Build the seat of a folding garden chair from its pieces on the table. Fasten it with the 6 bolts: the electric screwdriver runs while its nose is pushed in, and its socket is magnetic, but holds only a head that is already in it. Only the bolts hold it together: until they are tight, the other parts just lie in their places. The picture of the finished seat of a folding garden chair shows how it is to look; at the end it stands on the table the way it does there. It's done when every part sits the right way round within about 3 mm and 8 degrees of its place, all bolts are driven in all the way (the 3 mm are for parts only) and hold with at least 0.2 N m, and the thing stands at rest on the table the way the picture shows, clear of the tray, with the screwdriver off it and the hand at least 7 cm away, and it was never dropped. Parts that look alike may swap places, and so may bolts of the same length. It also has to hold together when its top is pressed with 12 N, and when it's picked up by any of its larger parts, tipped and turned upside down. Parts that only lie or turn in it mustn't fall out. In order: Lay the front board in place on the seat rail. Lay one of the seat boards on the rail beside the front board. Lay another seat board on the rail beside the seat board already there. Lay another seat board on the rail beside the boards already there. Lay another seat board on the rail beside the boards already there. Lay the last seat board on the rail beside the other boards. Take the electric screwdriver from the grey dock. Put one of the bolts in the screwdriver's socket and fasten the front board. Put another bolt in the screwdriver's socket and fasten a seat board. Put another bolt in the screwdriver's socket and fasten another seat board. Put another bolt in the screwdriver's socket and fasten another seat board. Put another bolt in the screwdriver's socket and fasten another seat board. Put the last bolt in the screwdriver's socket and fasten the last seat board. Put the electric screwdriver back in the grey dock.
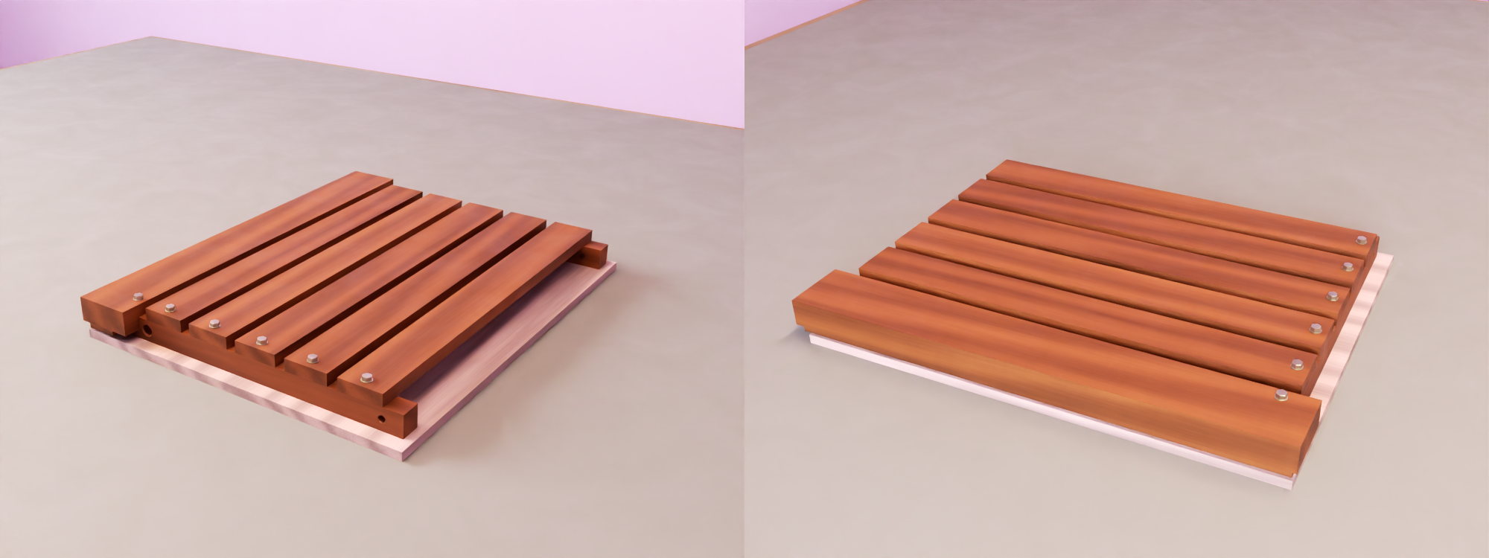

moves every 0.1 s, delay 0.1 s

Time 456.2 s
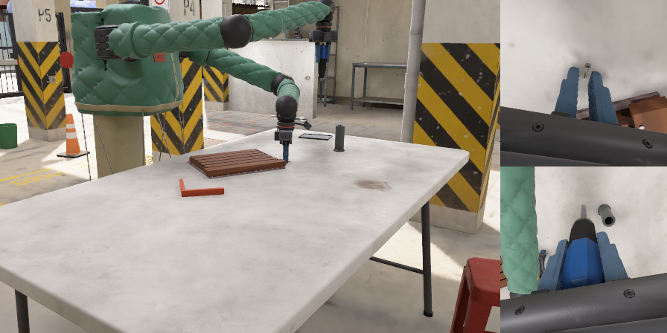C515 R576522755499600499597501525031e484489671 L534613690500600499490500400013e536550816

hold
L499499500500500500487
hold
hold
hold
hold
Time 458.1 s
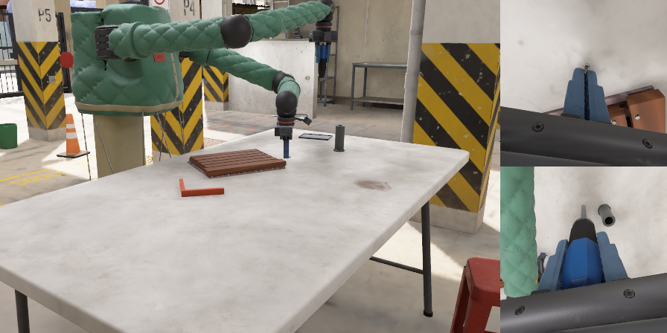C515 R576522755499600499597501525031e484489671 L535608691502600499490499400002e537547817

L517471526497501484500
L521474532497501480500
L523477536497501477500
L524479536496501476500
L525479536496501475500
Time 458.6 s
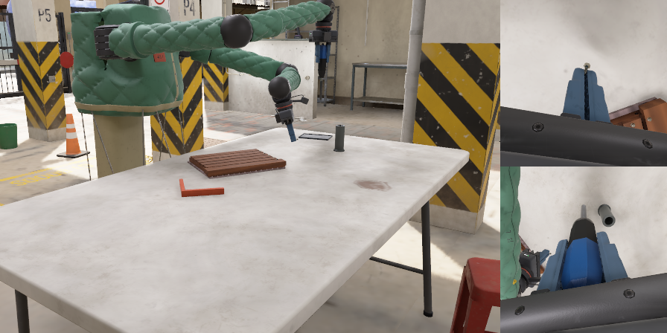C515 R576522755499600499597501525031e484489671 L544594706532595494488498401002e542537833

L525479536497501476500
L526479536497501475500
L525480537497501475500
L523482537497501475500
L523483537497501476500e495492536
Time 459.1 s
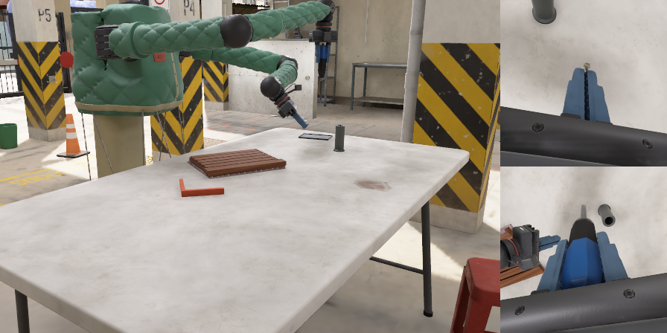C515 R576522755499600499597501525031e484489671 L558584725570571487484497401002e543530854

L523485538497501475500
L522485538497501475500
L521485537497501476500
L519482533497500479500
L515481527498500482500e494496523
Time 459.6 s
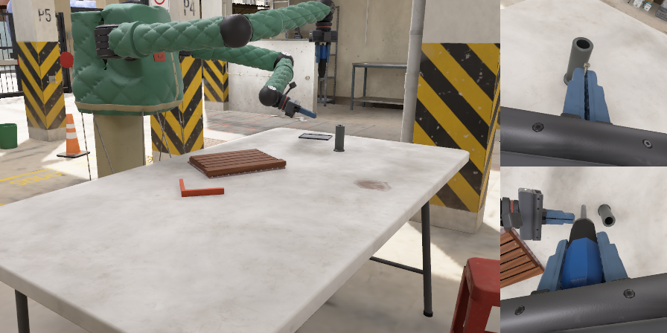C515 R576522755499600499597501525031e484489671 L570577745593534482482499402002e539526874

L509482519499500487500
L505485512499500492500
L502487505
L500491501
hold
